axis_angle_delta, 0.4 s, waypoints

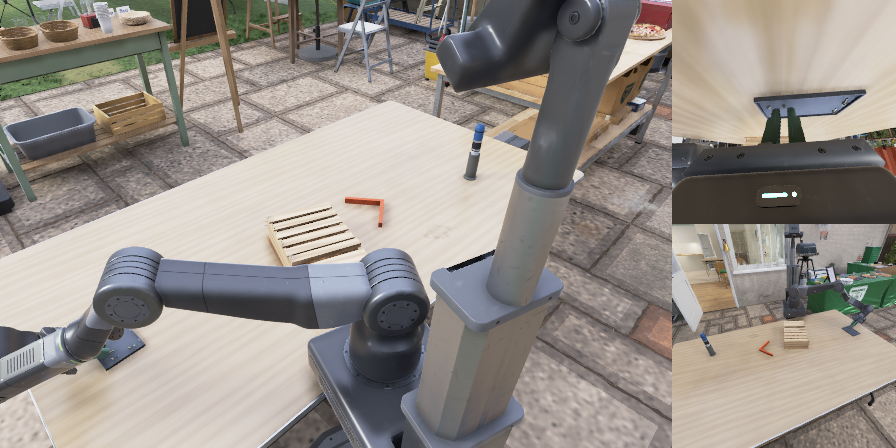R 409 539 788, 25 -66 -71, 93 36 0, 10. Base. Camera -409 348 1645, 71 -36 -61, -45 -89 0

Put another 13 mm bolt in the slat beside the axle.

position: 0.3 -0.6 -0.8; gripper: 1.0
base: 0.0 0.0 0.0
